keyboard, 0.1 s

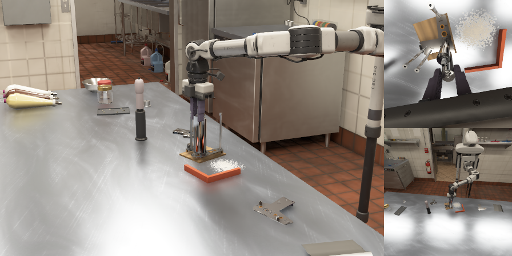R 15 491 1684, -1 100 0, 62 1 -78, 24. Base. Camera 648, 0 30 95, 100 1 0

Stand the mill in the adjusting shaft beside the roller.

> a1 f1 q4 x10
